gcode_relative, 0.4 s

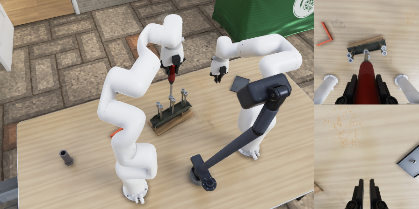R 487 -355 123, -13 2 -99, -14 -99 -1, 11. L 400 -1 411, -1 -1 -100, 0 -100 1, 34. Camera -383 346 1256, 57 -19 -80, -35 -94 -2

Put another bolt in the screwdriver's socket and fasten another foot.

T1 G91 G1 X-7.0 Y-46.7 Z-11.5 A1.0 B5.8 C-37.1 S11.0
T2 G91 G1 X0.1 Y0.1 Z0.0 A0.0 B0.0 C0.0 S0.0
